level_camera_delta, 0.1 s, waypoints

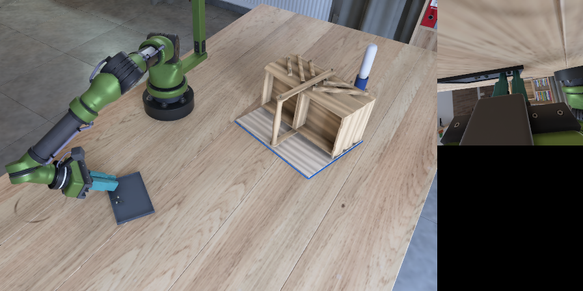R -280 751 640, 71 61 36, -45 0 89, 12. Camera 1533, 0 69 72, 100 -1 0

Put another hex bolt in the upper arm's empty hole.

R500500500499499501488
